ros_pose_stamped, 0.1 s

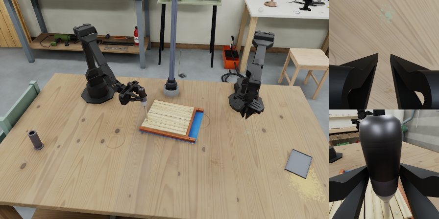R 287 -129 178, 40 91 -13, 92 -40 0, 36. L 358 392 150, 1 0 -100, 73 69 1, 17. Camera 1300 84 1005, -74 -7 -66, -10 100 0
right_pose: {position: {x: 0.2873, y: -0.1291, z: 0.1784}, orientation: {x: -0.630, y: -0.410, z: -0.552, w: 0.361}}
right_gripper: {position: 0.0361}
left_pose: {position: {x: 0.3585, y: 0.3918, z: 0.1498}, orientation: {x: 0.396, y: 0.918, z: 0.003, w: 0.006}}
left_gripper: {position: 0.0166}

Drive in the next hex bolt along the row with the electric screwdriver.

right_pose: {position: {x: 0.2876, y: -0.1278, z: 0.1783}, orientation: {x: -0.630, y: -0.410, z: -0.552, w: 0.361}}
right_gripper: {position: 0.0318}
left_pose: {position: {x: 0.3585, y: 0.3918, z: 0.1497}, orientation: {x: 0.396, y: 0.918, z: 0.003, w: 0.005}}
left_gripper: {position: 0.0165}
